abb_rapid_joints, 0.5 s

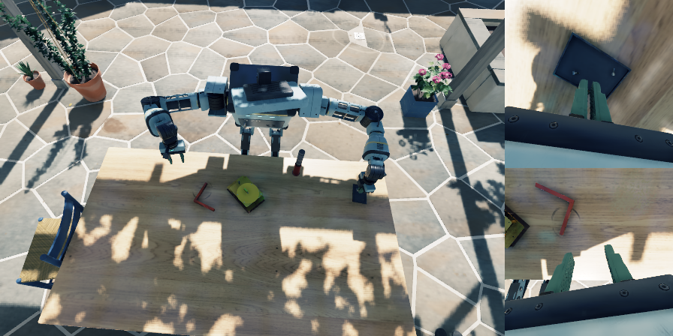R joints 126 76 -72 115 -83 105 -154, 439 -403 1037, 13 1 -99, 24 -97 3, 47. L joints 62 86 -43 92 86 -79 -74, 417 583 812, 0 0 -100, 98 18 0, 6. Torso joints 374. Base. Camera 1118 22 2187, -50 -4 -86, -8 100 0
T_ROB_R: MoveAbsJ [126.0,76.2,-72.2,114.8,-83.3,105.5,-154.5], vmax, fine, tool0;
T_ROB_R: g_MoveTo 46.8;
T_ROB_L: MoveAbsJ [61.9,85.7,-43.4,92.5,85.7,-79.4,-74.1], vmax, fine, tool0;
T_ROB_L: g_MoveTo 6.2;
Set_torso [374.4];
Set_base [0.0,0.0,0.0];

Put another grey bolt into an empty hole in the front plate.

T_ROB_R: MoveAbsJ [126.0,76.3,-72.1,115.0,-83.2,105.5,-154.4], vmax, fine, tool0;
T_ROB_L: MoveAbsJ [62.2,86.7,-42.9,93.2,86.5,-80.2,-74.1], vmax, fine, tool0;
T_ROB_L: g_MoveTo 0.2;
Set_base [-1.7,0.0,0.0];
